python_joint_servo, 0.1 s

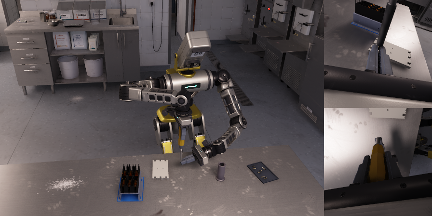R joints 114 40 -100 96 -71 94 146, 450 -174 1013, -1 0 -100, -100 0 1, 29. L joints 42 10 -59 77 -74 42 -69, 449 -162 845, 1 -97 -22, -100 -1 1, 3. Torso joints 349. Base. Camera 1615 -610 1864, -84 24 -49, 28 96 0
right.servo_j([1.985, 0.696, -1.740, 1.678, -1.246, 1.646, 2.539])
right.gripper.move(0.029)
left.servo_j([0.737, 0.177, -1.027, 1.338, -1.296, 0.725, -1.199])
left.gripper.move(0.003)
torso.move(0.349)
base.move(0.000, 0.000, 0.000)

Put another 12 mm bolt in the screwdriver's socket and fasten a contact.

right.servo_j([1.997, 0.701, -1.752, 1.686, -1.245, 1.638, 2.705])
right.gripper.move(0.000)
left.gripper.move(0.000)
